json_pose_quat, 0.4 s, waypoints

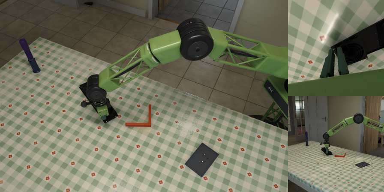R 1091 -147 27, 0 1 -100, 9 -100 -1, 11. Base. Camera 1068 584 1084, -16 -60 -78, -97 25 0
{"arm": {"position": [1.091, -0.147, 0.027], "rotation": [0.003, -0.999, -0.044, 0.001], "gripper": 0.011}, "base": [0.000, 0.000, 0.000]}

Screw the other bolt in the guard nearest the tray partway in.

{"arm": {"position": [1.088, -0.154, 0.051], "rotation": [0.001, -0.979, -0.204, -0.006], "gripper": 0.020}}
